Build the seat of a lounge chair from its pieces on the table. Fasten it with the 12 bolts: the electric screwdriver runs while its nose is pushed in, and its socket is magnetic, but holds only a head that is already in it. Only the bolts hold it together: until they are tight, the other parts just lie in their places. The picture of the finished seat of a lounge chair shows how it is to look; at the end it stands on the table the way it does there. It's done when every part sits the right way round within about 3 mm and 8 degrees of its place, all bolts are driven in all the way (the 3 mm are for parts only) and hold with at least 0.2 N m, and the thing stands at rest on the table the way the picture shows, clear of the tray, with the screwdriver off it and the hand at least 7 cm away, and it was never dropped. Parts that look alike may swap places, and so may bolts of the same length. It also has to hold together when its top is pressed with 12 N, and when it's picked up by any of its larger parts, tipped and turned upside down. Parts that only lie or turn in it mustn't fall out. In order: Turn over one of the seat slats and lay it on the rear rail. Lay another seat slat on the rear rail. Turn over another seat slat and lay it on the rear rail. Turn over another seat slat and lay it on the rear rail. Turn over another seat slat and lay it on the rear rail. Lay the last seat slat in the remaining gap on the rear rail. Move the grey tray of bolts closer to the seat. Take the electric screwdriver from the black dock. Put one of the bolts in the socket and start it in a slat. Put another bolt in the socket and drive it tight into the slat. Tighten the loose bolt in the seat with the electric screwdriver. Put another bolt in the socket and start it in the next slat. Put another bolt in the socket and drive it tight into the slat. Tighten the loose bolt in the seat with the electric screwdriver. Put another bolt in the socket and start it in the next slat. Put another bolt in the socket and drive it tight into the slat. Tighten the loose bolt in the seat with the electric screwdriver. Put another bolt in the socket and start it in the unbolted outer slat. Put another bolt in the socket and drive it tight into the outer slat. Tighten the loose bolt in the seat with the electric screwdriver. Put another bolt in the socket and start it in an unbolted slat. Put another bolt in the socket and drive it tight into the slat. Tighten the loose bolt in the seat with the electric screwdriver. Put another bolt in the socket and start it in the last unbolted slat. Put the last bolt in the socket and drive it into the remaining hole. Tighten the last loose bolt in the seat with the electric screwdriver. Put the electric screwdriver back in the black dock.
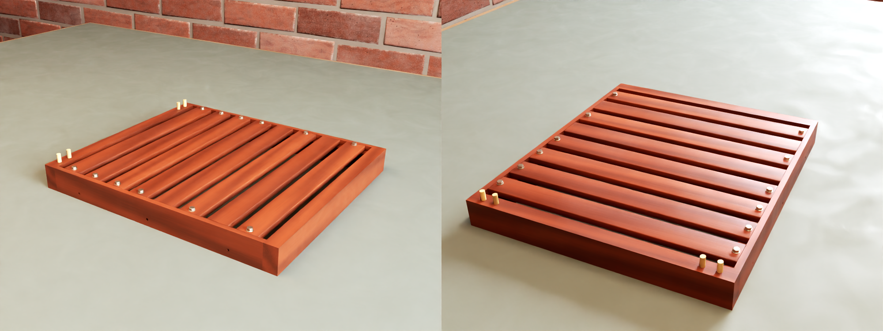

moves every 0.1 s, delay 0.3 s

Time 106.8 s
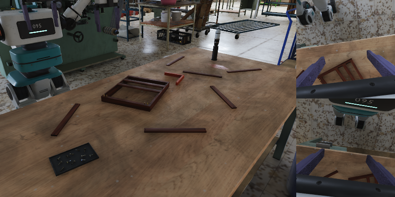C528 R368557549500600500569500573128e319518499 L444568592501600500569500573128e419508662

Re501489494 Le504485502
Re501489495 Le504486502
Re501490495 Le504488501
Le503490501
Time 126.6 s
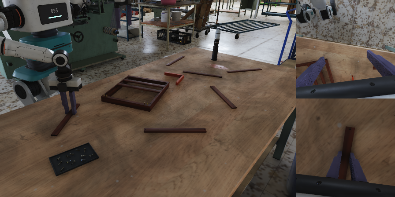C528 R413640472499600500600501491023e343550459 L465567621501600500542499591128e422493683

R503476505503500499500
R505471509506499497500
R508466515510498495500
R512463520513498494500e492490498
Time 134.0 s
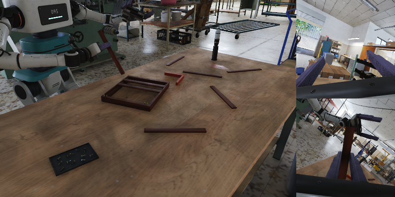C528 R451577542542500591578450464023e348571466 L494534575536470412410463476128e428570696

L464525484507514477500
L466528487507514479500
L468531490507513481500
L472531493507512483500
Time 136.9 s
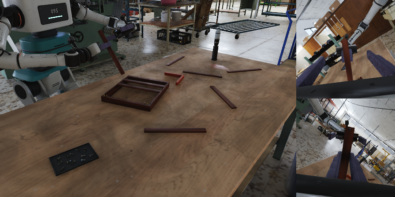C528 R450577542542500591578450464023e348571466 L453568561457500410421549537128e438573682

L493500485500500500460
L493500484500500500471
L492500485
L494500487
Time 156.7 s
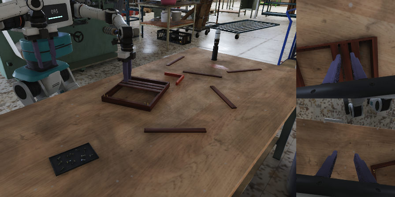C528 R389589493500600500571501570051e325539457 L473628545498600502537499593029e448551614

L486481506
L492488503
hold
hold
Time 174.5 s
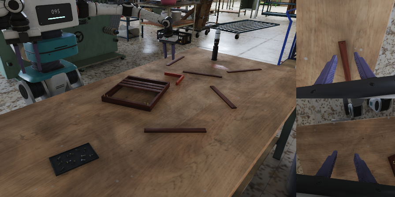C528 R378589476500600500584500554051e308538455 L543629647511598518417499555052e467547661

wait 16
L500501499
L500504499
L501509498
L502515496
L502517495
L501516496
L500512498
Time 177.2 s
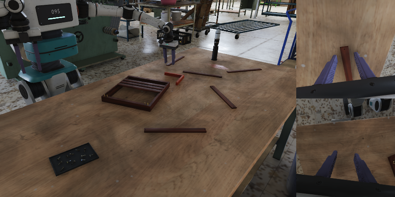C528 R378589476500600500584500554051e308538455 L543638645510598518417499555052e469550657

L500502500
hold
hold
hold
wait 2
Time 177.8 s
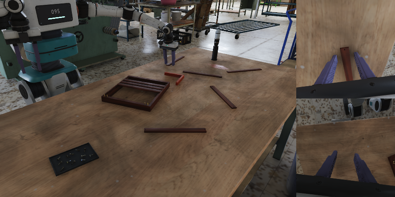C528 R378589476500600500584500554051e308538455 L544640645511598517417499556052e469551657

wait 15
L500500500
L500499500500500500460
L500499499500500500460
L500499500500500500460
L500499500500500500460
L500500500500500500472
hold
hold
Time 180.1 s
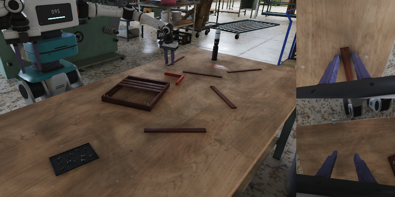C528 R378589476500600500584500554051e308538455 L544640644511598517417499556028e469551657

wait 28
R499500499 L500498500
R496500498500502500500 L499495500
R492500496500504500500 L499491500
R487500494500506500500 L499486499
R485500492500507500500 L497482495500501500500
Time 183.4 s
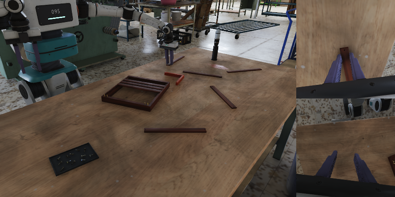C528 R378589476500600500584500554051e308538455 L544639644511598517417499556024e469551657

R483500491500508500500 L493481490501503500500
R484500492500508500500 L489482483501505500500
R488500495500506500500 L483487475500507501500
R493500497 L478492469500509501500
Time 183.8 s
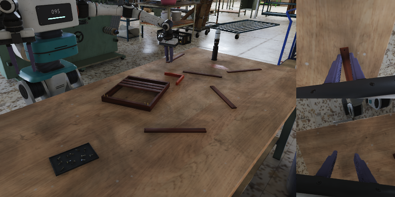C528 R372589473500600500589500545051e302539456 L543633643511598517418500557024e468549659

R497500498500501501500 L475496464500511501500
L474497461500512501500
L474498459500511501500
L474498459500511501500e503496494
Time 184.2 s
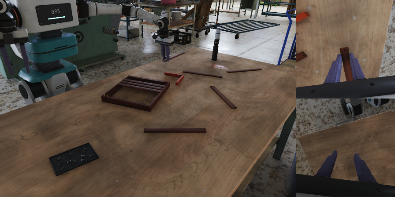C528 R368589471500600500592500539051e296539458 L535628631513598517425499566024e466546663

L473498460499512501500
L473498459499512501500
L472498460500512501500
L472498459500512500500
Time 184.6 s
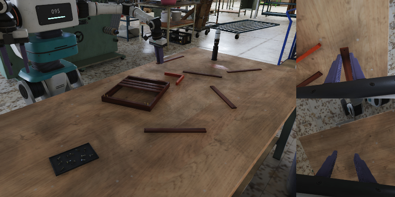C528 R368589471499600500592500538051e296539458 L523626613515598514438498578024e467545662

R500500500 L472498459500512500500
L473498459500511501500e509497478
L474498459500511501500
L474497459500512501500
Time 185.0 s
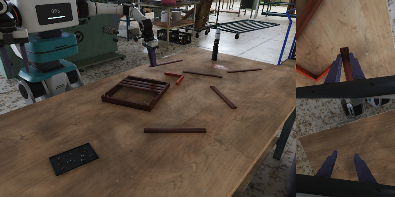C528 R368589471499600500592501538051e296539458 L511626596518598511453498588024e469545657

L473497459499512501500
L472498460499512501500
L473498460500512500500
L473498459500512500500
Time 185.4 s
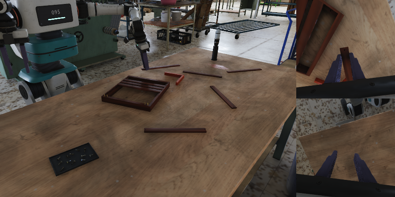C528 R368589471499600500592500538051e296540458 L500624578518598508470498595024e473545646

L473498459499511500500
L472498459499511501500
L472497460500512501500e499497464
L472497460500512500500
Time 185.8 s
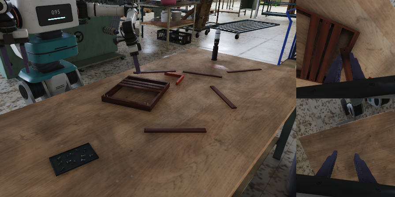C528 R368589471499600500592501538051e296540458 L488624560519598505487498599024e475545633

L472498460499512500500
L472499460499512500500
L472498460499512500500
L472498460499512501500
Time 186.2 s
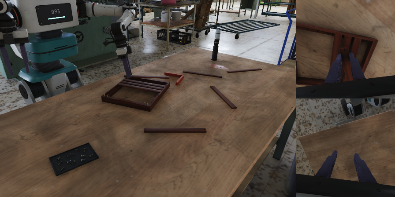C528 R368589471499600500592501538051e296539458 L475623542519598501505498600024e475545616

L473498460499511501500
L475499462499510500500
L478503467499509500500
L483506474499508500500
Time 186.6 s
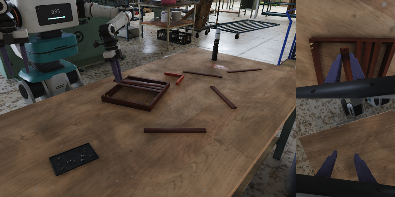C528 R368589471499600500592501538051e296539458 L463622524518598497523498597024e471546600

L488508483499506500500
L493508490
L497507496500501500500
L499505499
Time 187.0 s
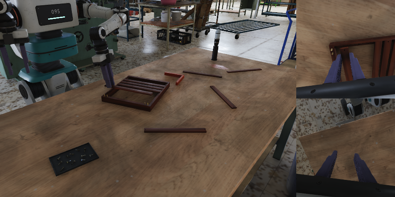C528 R368589471499600500592501538051e296539458 L455623511517598495535499594024e465547587

hold
hold
hold
hold
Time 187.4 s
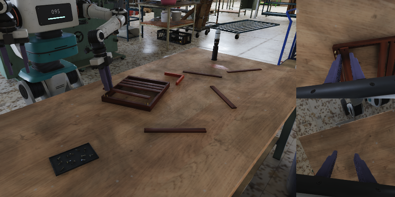C528 R368589471499600500592500538051e296539458 L453626509517598494537499593024e463549584

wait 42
L501501499
L501503499
L502506498
L503509497
L503510496500501500500
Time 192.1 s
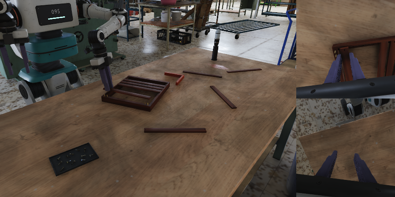C528 R368589471499600500592500538051e296539458 L454626509517598494537499593024e463549584

L502509497
L501507498
L501505499
L502503499
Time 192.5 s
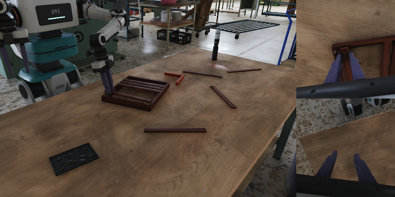C528 R368589471499600500592500538051e296539458 L455630508517598494538499593024e462551583

L503501499
hold
L503501499
hold
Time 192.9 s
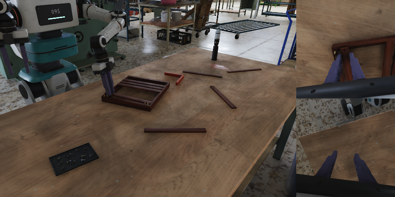C528 R368589471499600500592500538051e296539458 L455632507516598494538499593024e462552583

hold
hold
hold
hold
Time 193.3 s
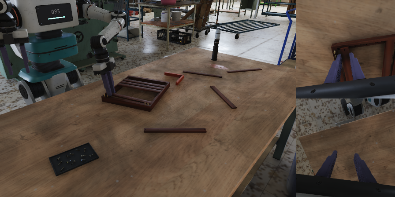C528 R368589471499600500592500538051e296539458 L456632507516598494538499593024e462552583

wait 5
L501501500500500499515
L501501500500500499505
hold
hold
L500502499500500500500
hold
hold
hold
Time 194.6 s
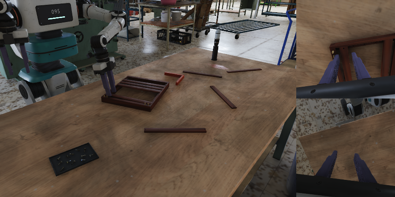C528 R368589471499600500592500538051e296539458 L456632507517598494538499593038e462552583

hold
L500499500
L500496500
L498491501
L495486502500500500524
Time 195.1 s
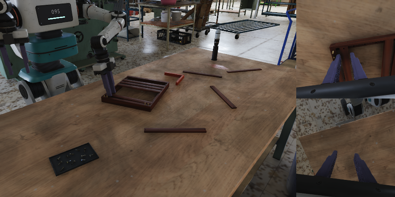C528 R368589471499600500592500538051e296539458 L456632507517598494538499593029e462552583

L490479504
L484472507
L480469509
L478469509
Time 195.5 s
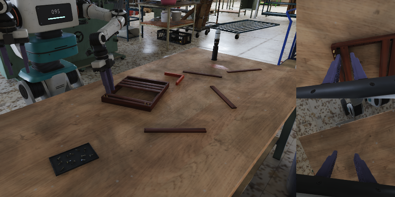C528 R368589471499600500592500538051e296539458 L455628508517598494538499593032e462550583

L482475507
L487483505
L493491503
hold
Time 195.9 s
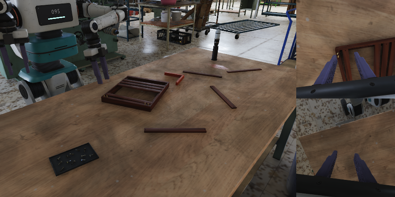C528 R368589471499600500592500538051e296539458 L446614511517598494538499592053e464543585

hold
L500500500
hold
hold
hold
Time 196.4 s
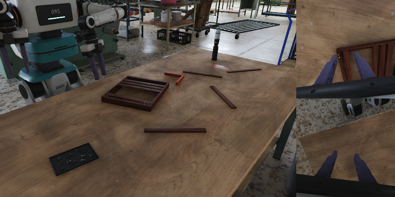C528 R368589471499600500592500538051e296539458 L444611512517598494538499593053e464541585

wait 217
B494500500
B481500500
B467500500
B458500500
B459500500
B470500500
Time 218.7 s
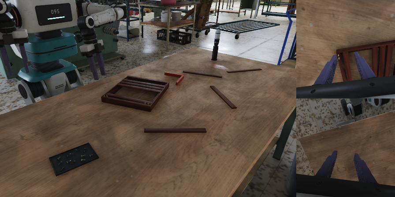C528 R366589472499600501592501538051e293539460 L441611514517598494538499593053e461541587

B487500501
R503501499 L503502500 B499500505
R506501499500499500500 L505502502500499500500 B503500511
R509500501500498500500 L506500507500497500500 B502500520
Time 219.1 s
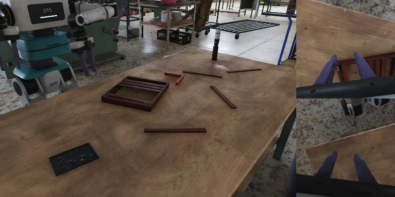C528 R352588483500600500592500538051e280539470 L427610525517598494538499592053e448541597

R512500503500497500500 L506499511500497500500 B500500528
R514500504500496500500 L508500512500497500500 B500500536
R514500504500496500500 L509500512500496500500 B500500544
R514500504500497500500 L508500512500496500500 B500500551
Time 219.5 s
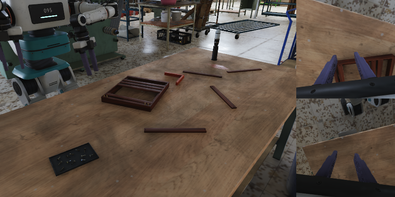C528 R358589484500600500590500543051e286539468 L431611529518598495533499594053e449541602

R513500504500497500500 L506500512500497501500 B499500557
R511500505500497500500 L505500512500497501500 B499500563
R510500505500497500500 L504500511500497500500 B500500568
R509500505500497500500 L503500510501497500500 B500500572
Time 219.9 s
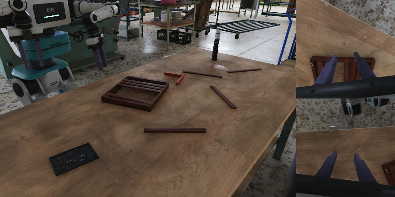C528 R378589490500600500581500559051e311539462 L442611548518598498515499599053e449540622

R508500505 L503500509501498500500 B500500575
R506500504500498499500 L502500508500498500500 B500500578
R505500504 L500500506 B500500581
R504500504500499500500 L500500505500499500500 B500500582
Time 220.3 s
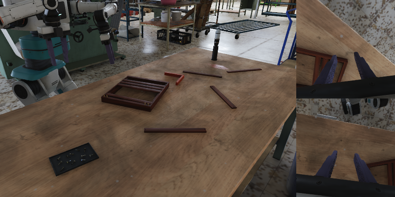C528 R404589504499600500564500577051e345539460 L451611575518598503490499600053e442540649

L500500504 B500500582
B500500581
B500500580
R499500499 L500500498 B500500577
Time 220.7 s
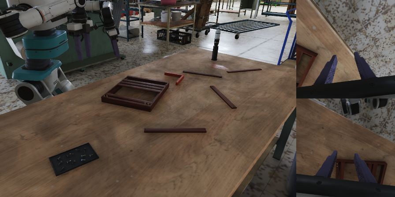C528 R424589522499600500544500590051e381538468 L453611603517598506468499595053e426540676

R498500497 L501500496 B500500574
R498499495500501499500 L501500495500501500500 B500500570
R498499494500502499500 L502500494500502500500 B500500565
R498500493500502500500 L503500493500502500500 B500500560
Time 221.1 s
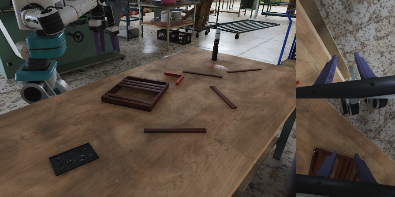C528 R441589550499600500518500598051e411538483 L447611636514598511443499582053e404540696

R497500491500502500500 L504500491501502500500 B500500554
R497500490500503500500 L505500490501503500500 B500500547
R497500488500503500500 L506500490500503500500 B500500539
R497500488500503500500 L507500489500503500500 B500500532
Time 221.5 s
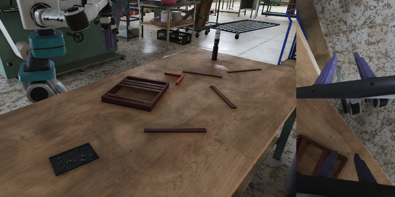C528 R448589567500600500502500600051e431539498 L440611653512598513430499572053e385541706

R497500487500503500500 L507500488500503500500 B500500524
R498500486500503500500 L508500488500504500500 B500500516
R498500486500504500500 L508500488500504500500 B500500508
R497500486500504500500 L508499487500503500500
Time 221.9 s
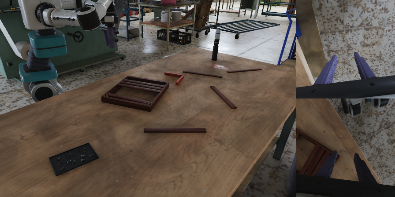C528 R450589578500600500492500600051e439539506 L434611663511598514423499564053e374541707

R497500488500503500500 L506499489500503500500
R498500492 L504500493
R499500496500501500500 L502500497
L501500499
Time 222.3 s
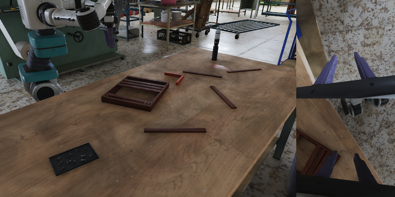C528 R450589576500600500494500600051e438539504 L435611661511598514425499566053e374541704

hold
hold
hold
L500500500500501500500
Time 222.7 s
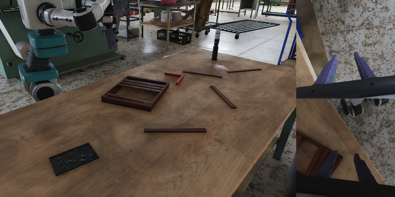C528 R449589574500600500496500600051e436540502 L436611659511598514426499567053e376541703

L500500500500500500500
hold
hold
hold
hold
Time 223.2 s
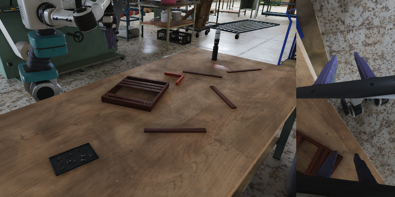C528 R449589574500600500496500600051e436540502 L436611659511598514426499567053e376541703

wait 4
B506500500
B516500500
B528500500
B538500500
B547500500
B555500500
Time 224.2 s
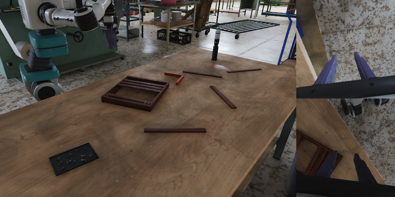C528 R451588575500600500496500600051e439540503 L438610660511598514426499567053e378541704

B561500500
B564500500
B565500500
B565500500
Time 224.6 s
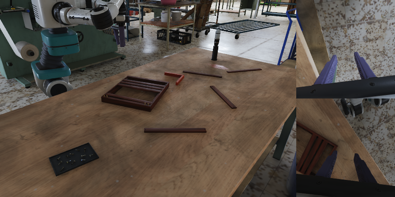C528 R468589586500600500496500600051e455540514 L455611671511598514426499567053e395541715

B562500500
B558500500
B552500500
B544500500
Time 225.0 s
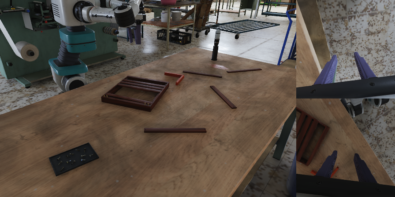C528 R492589601500600500496500600051e479540529 L480611686511598514426499567053e419541730

B534500500
B523500500
B512500500
B503500502
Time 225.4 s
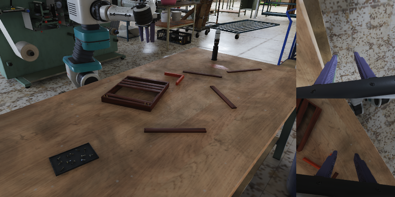C528 R512589614500600500496500600051e499540542 L499611699511598514426499567053e439541742

R500499502 L498499502 B499500508
R501500505500499500500 L496499505500499500500 B499500512
R501500506500498500500 L497500505500498500500
R500500501500499500500 L501501500500499500500
